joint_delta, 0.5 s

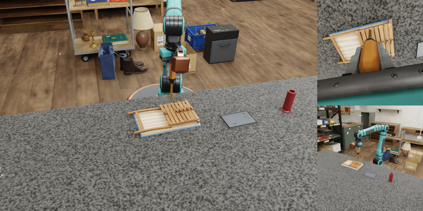R joints 35 -14 113 0 81 -19, 432 -257 207, 0 0 -100, 28 96 0, 31. Base. Camera 1378 -928 855, -69 43 -58, 53 85 0

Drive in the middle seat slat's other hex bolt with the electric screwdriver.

R481500500500500519490 B500500500
